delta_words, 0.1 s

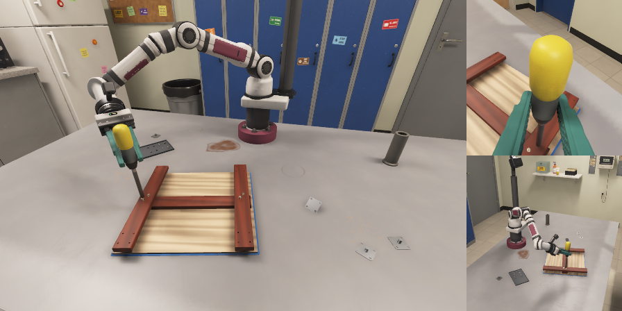R -247 267 430, 48 49 -73, -84 1 -55, 29. Camera 434, -1 52 85, 100 2 0

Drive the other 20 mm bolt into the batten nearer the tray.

R right 1 down 3 tipaway 0 close 29
